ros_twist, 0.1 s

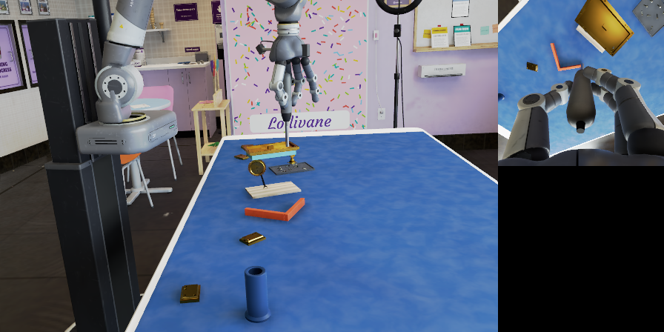R 546 57 310, -3 1 -100, 41 91 0, 22, tips 0 -22 175, 30 12 177, 0 23 176, -30 95 176. Base. Camera 780 -1210 504, -26 92 -28, 96 26 -6

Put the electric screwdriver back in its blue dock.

twist: {linear: {x: 0.017, y: -0.237, z: -0.017}, angular: {x: 0.00, y: 0.00, z: 0.00}}
gripper: {position: 0.007}
thumb: {thumb_x: 0.000, thumb_y: 0.000, thumb_z: 0.000}
index: {index_x: 0.000, index_y: 0.000, index_z: 0.000}
middle: {middle_x: 0.000, middle_y: 0.000, middle_z: 0.000}
ring: {ring_x: 0.000, ring_y: 0.000, ring_z: 0.000}
cmd_vel: {linear: {x: 0.000, y: 0.000}, angular: {z: 0.00}}
